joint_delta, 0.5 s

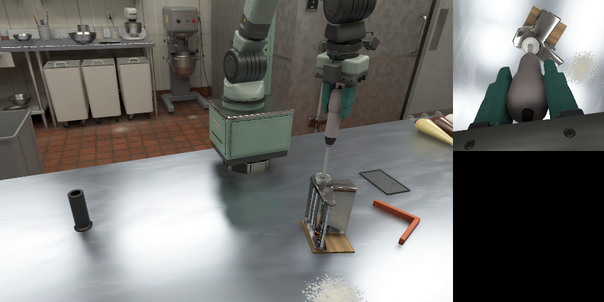R joints -7 19 -8 102 11 63 64, 439 8 360, -6 13 -99, 94 35 -1, 35. Camera 975 -466 579, -84 32 -44, 35 94 1

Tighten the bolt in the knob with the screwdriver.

R500500500507501492499491
